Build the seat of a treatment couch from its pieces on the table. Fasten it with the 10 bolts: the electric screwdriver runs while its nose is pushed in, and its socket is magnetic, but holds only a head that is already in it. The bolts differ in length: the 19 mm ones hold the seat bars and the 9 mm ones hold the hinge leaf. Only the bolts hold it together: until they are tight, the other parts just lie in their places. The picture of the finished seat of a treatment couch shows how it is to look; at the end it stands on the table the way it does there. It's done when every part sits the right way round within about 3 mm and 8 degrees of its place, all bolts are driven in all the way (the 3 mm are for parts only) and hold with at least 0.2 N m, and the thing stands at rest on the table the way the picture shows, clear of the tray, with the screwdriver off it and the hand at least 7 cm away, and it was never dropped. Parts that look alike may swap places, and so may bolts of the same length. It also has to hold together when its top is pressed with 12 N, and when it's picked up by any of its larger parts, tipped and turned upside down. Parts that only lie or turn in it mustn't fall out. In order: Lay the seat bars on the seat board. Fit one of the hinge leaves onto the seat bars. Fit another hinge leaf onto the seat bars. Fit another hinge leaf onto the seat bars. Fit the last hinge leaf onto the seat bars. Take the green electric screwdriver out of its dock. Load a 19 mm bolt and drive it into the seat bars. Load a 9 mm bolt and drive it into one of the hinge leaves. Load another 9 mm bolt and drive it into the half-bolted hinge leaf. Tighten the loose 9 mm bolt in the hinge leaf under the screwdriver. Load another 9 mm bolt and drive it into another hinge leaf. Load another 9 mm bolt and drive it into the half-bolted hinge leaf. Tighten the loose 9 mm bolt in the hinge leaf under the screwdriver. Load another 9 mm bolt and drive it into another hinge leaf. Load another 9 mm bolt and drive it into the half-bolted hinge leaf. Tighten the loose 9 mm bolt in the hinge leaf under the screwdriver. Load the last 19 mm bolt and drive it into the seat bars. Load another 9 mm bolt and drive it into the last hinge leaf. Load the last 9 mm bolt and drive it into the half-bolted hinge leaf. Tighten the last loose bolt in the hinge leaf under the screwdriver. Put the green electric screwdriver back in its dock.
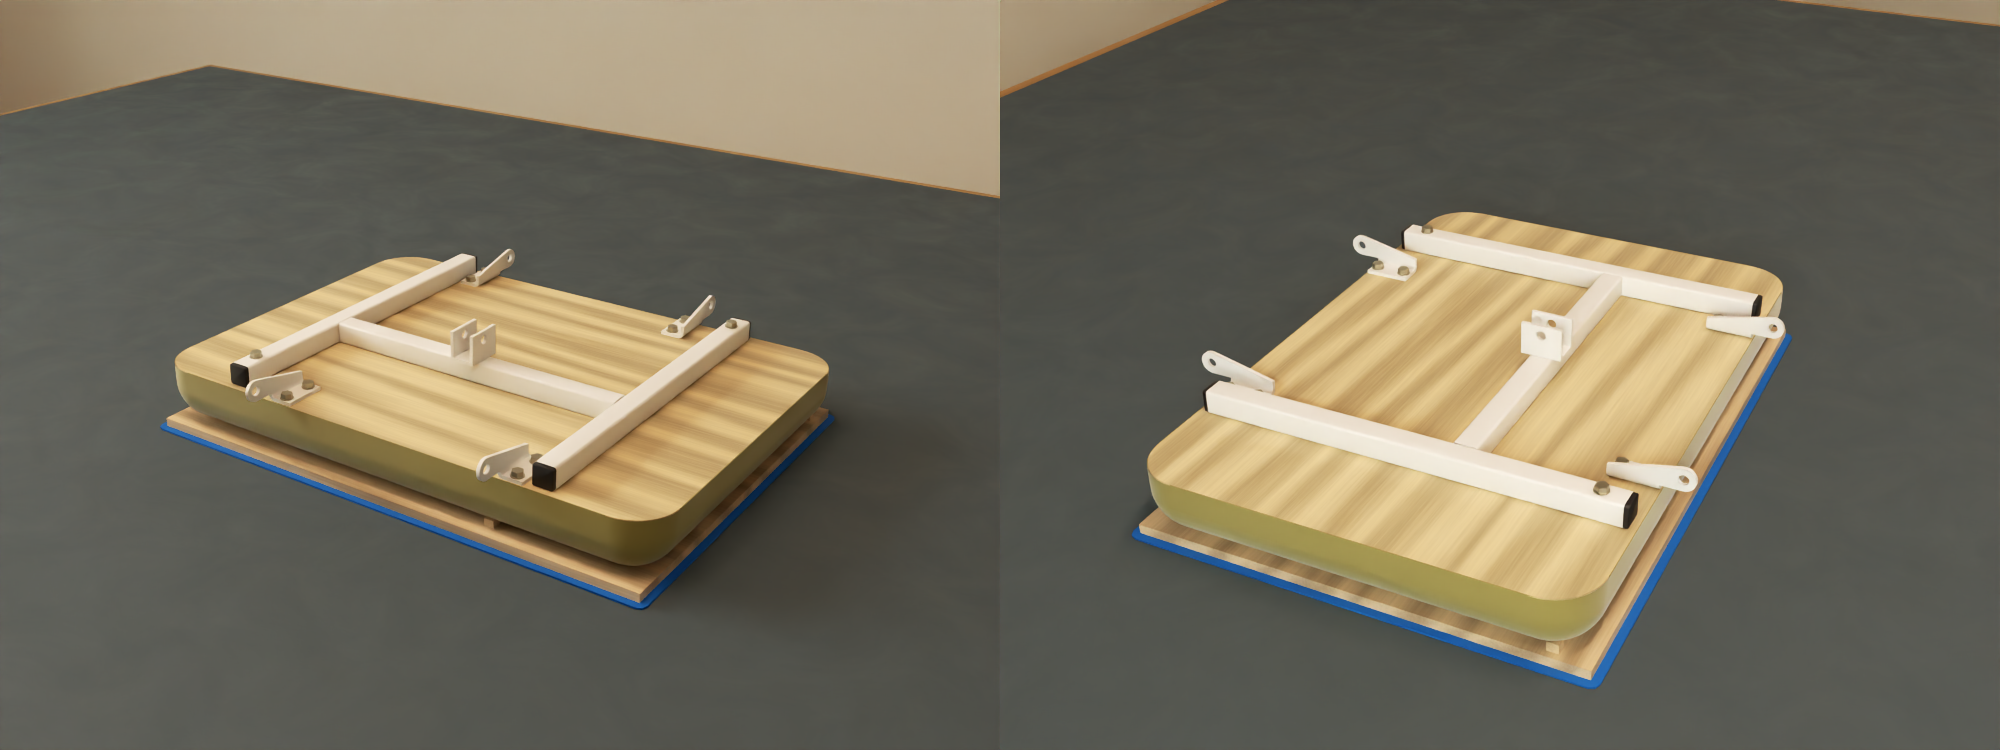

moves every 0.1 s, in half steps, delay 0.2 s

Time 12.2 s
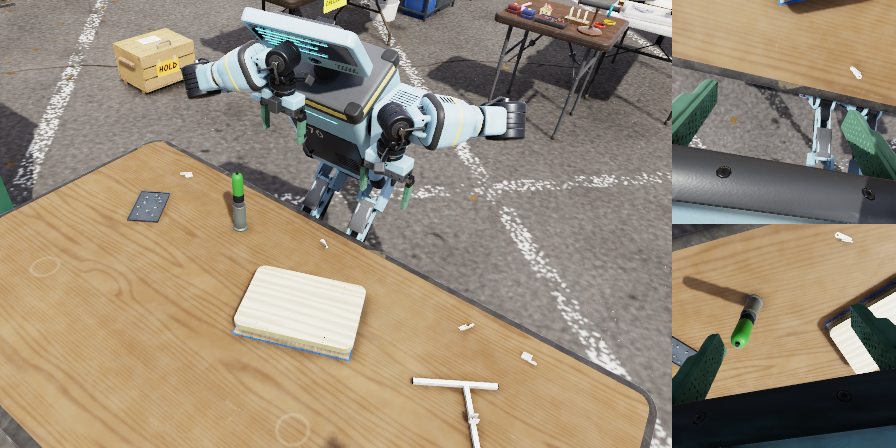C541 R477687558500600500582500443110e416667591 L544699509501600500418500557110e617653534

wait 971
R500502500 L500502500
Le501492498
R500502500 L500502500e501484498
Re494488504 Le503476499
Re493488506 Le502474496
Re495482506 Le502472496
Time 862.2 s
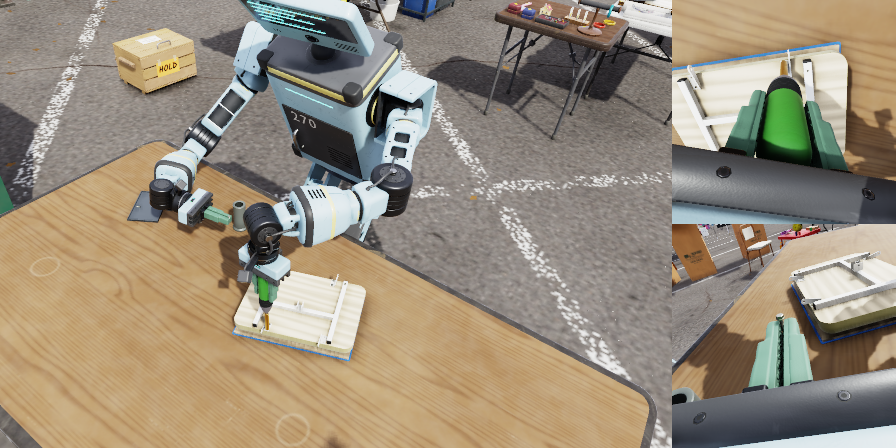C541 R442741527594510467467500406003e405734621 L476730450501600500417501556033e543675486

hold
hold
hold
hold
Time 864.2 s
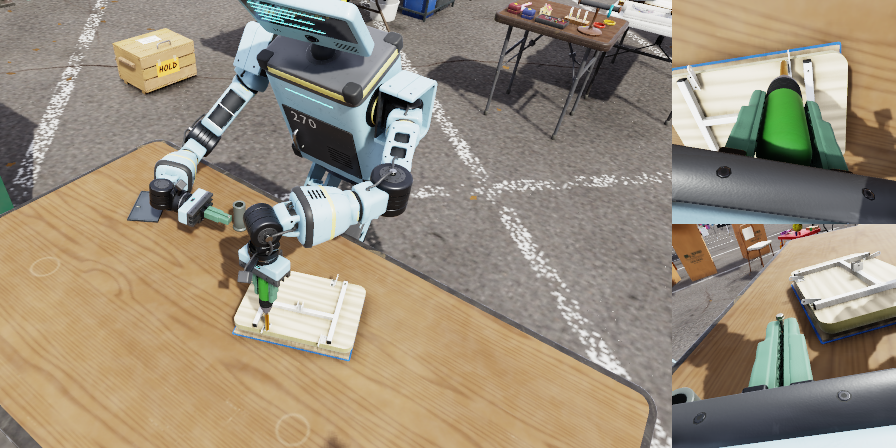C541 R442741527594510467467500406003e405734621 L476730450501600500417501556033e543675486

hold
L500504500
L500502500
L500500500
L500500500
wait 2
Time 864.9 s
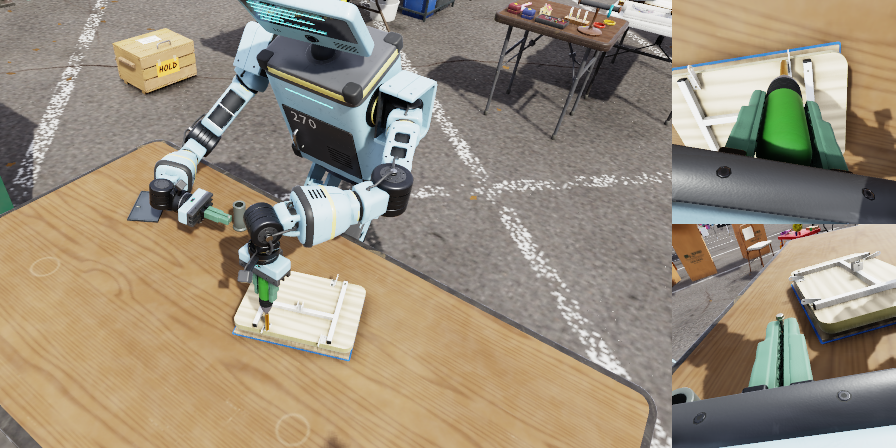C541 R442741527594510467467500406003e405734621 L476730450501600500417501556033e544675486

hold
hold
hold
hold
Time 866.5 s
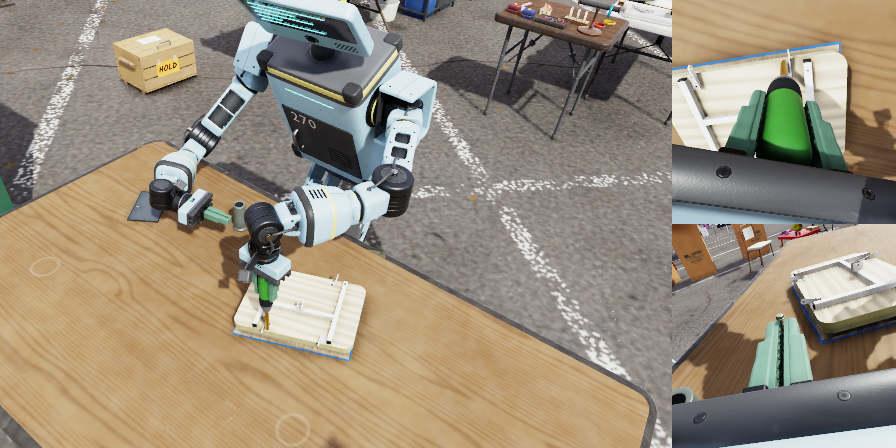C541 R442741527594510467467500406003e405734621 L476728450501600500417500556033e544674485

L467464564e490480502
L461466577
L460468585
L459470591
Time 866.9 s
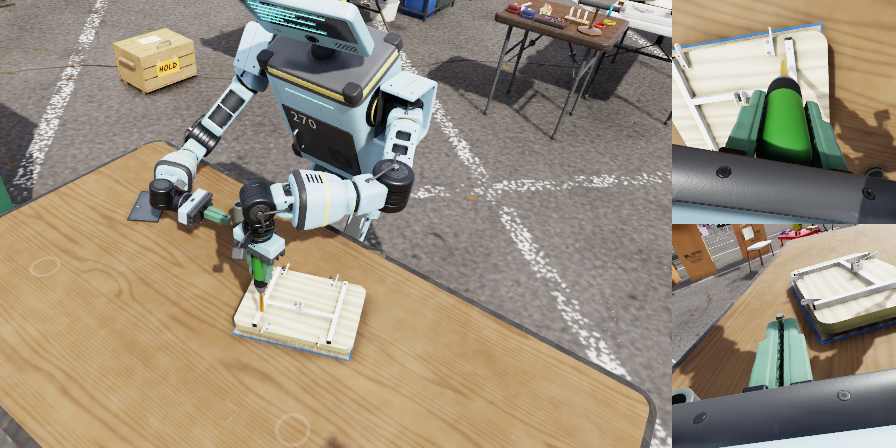C541 R442741527594510467467500406003e405734621 L471721460501600500417500556033e543671486

L459466591e471482507
L463468588
L463468587
L459464587
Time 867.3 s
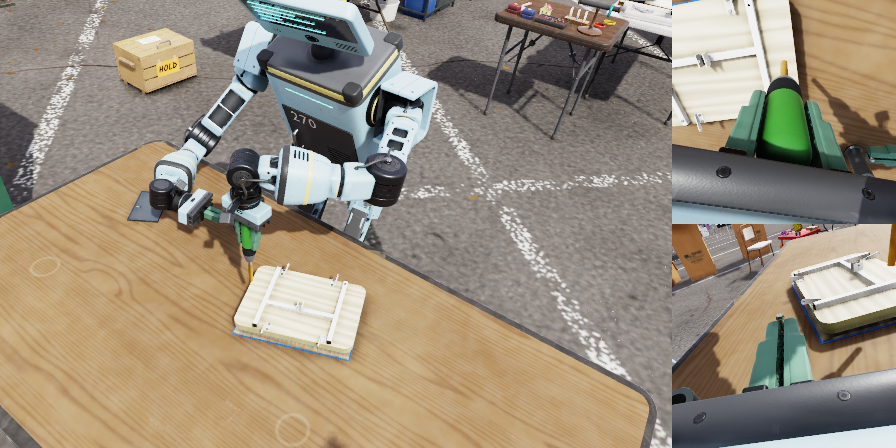C541 R442741527594510467467500406003e405735621 L461714482501600500417501556033e536667487

L456468588e452478520
L456468590
L456468590
L459474587
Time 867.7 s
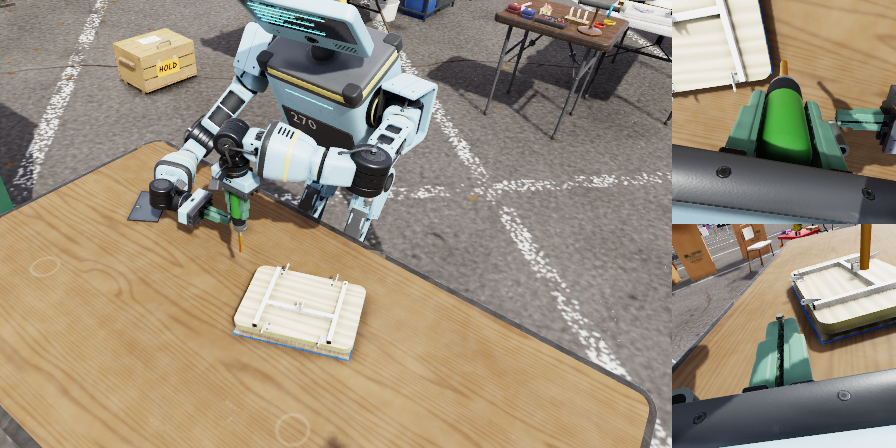C541 R442741527594510467467500406003e405734621 L453707498501600500417501556033e528664490

L462478580
L470488563
L480496546e474490519
L490502526
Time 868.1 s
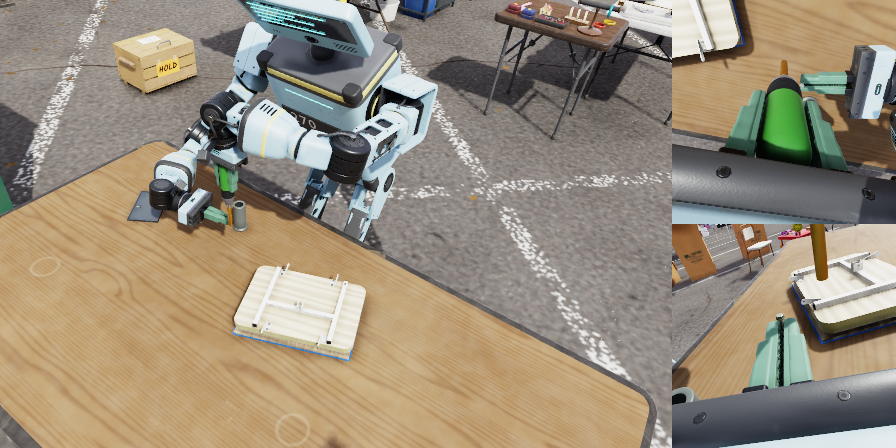C541 R442741527594510467467500406003e405734621 L444702517501600500417501556033e516661496

L498502510
L501504503
hold
hold
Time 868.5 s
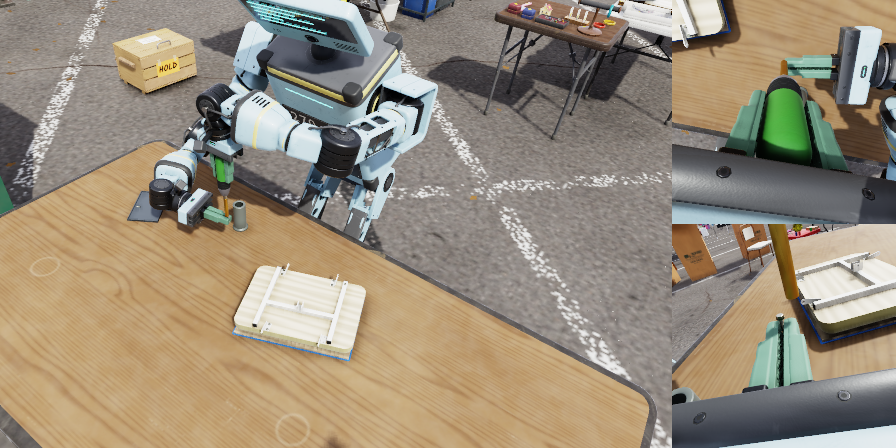C541 R442741527594510467467500406003e405734621 L441702524501600500417501556033e512660499

hold
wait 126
L501498503
L501502507
L501506512
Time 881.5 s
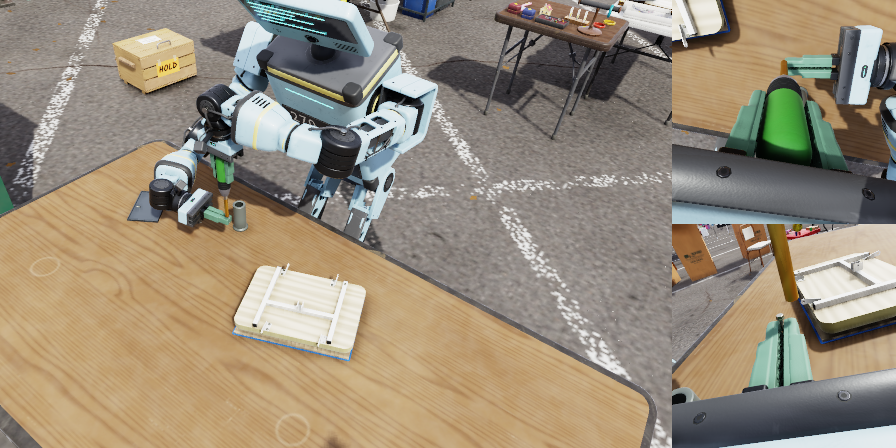C541 R442741527594510467467500406003e405734621 L441702524501600500417501556033e512660499

L503508517
L502508514
L501508507
L501506503
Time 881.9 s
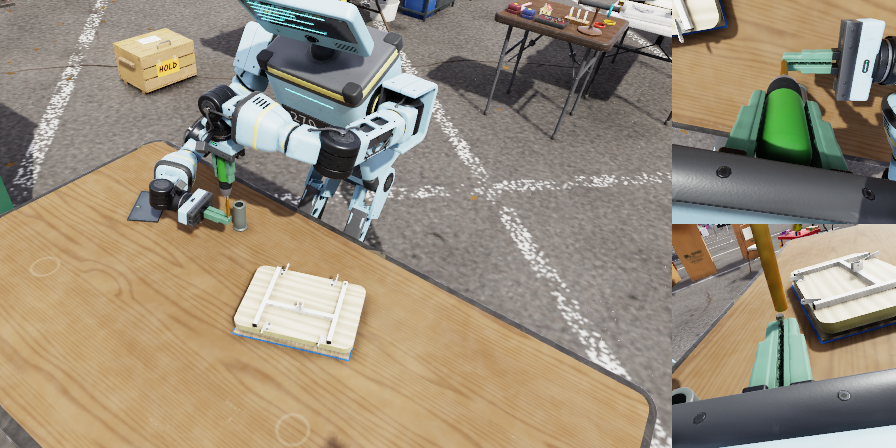C541 R442741527594510467467500406003e405734621 L441704527501600500417501557033e512661499

L500504500
R500498500 L501506498
R501496498 L501506498
R501496498499500497500 L500504500
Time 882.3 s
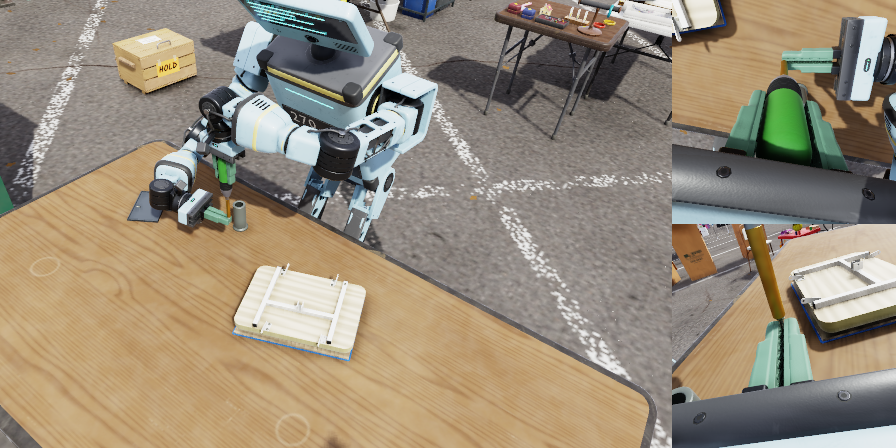C541 R442741527594511467467500406003e405734621 L441706527501600500417501556033e512662499

R500494500 L498504499
R500494500497500497500
R502494501497500497500
R502496501498500495500 L500506500
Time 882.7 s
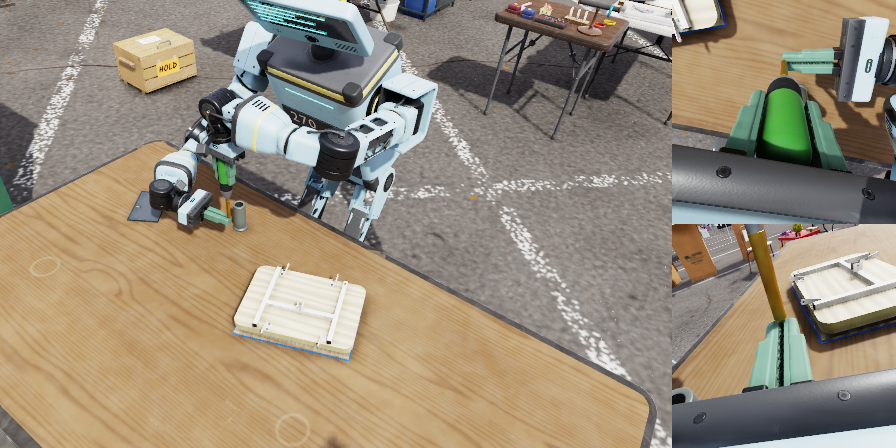C541 R442741527594509467467500406003e405734621 L441706527501600500417501556033e512662499

R502496501 L502508501
L502510501
L500512500
hold
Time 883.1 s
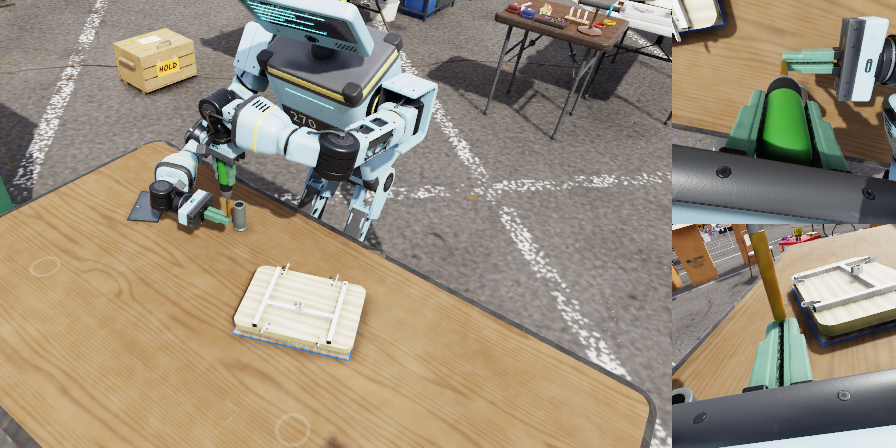C541 R442741527594508467467500406003e406735621 L441706527501600500417501556033e512662499

L500510500
L502506501
hold
L501504498
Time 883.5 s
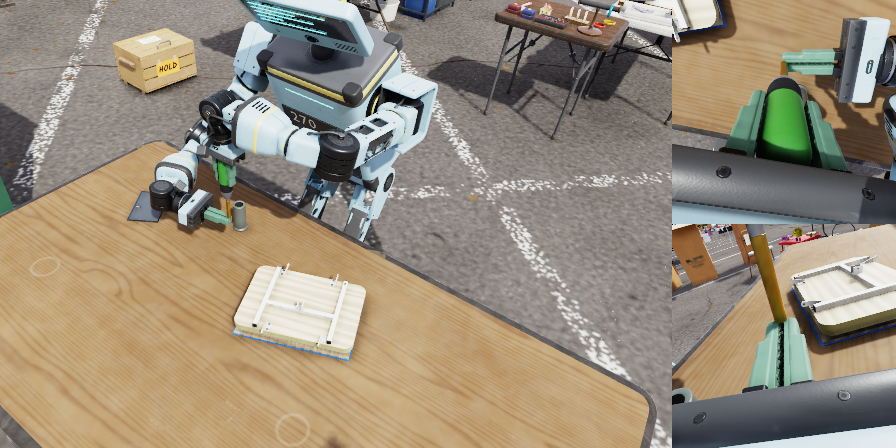C541 R442741527594508467467500406003e406735621 L441707527501600500417501556033e512662499

L501500498
L503498499
L502498501
R500498500
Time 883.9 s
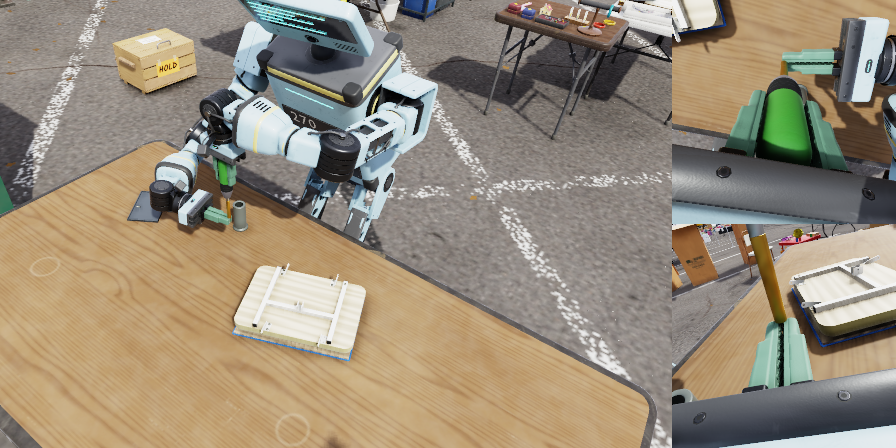C541 R442741527594508467467500406003e406735621 L442706527500600500417500556033e512662499

L500500500
hold
hold
hold
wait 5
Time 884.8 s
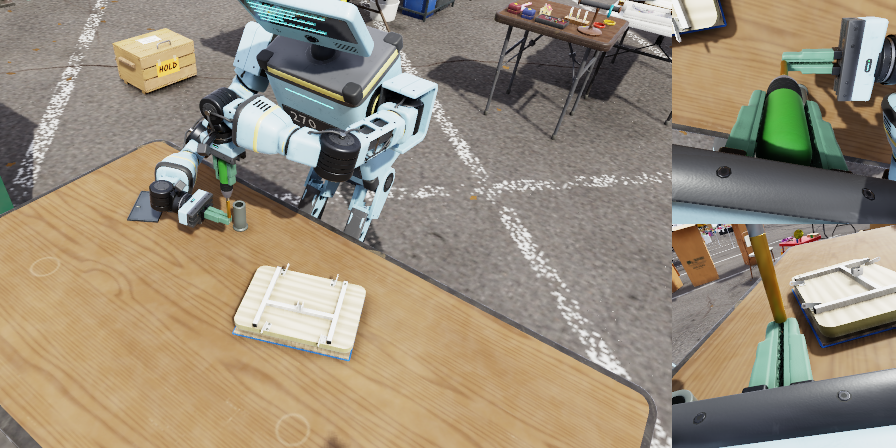C541 R442740527594507467467500406003e406735621 L442706527500600500417500556033e512662499

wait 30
R500500500500500500506
hold
hold
hold
R499498502
R492498503 L502492501
R484496506 L501484498
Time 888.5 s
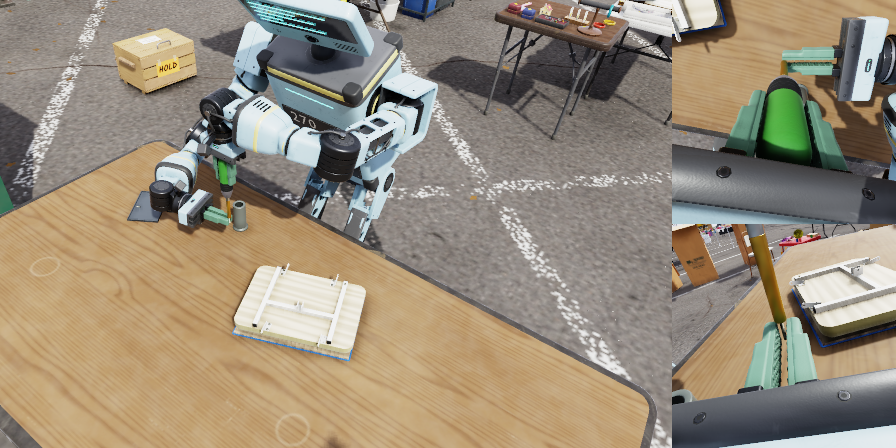C541 R442741527594507467467500406007e406735621 L442706527501600500417500556033e512662499

R472500514500500504500 L503476493
R458506521504500511500 L506472481
R439512528508500521500 L513478462
R425518535510500531500 L521488444
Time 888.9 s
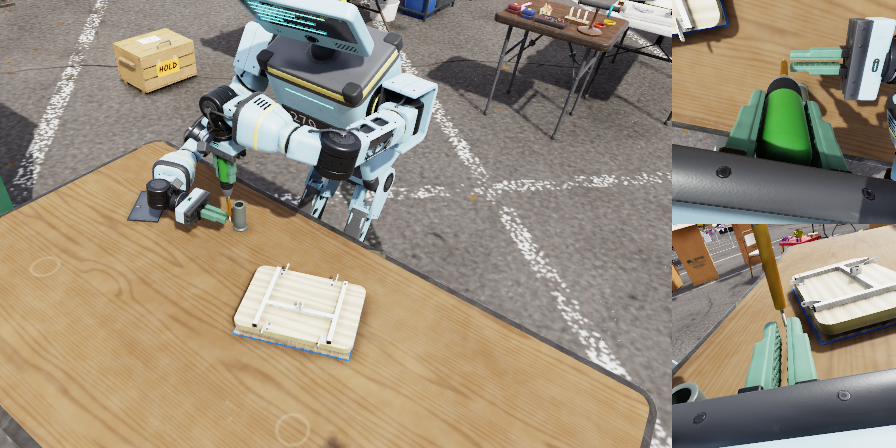C541 R437740529594510467467500406007e403733623 L442703526501600500418501557033e513660498

R419524545513500539500e447452535 L526504426e542502475
R414528551515498546500 L528514412
R410528554516498549500 L531518406
R410526554517498549500 L533520405
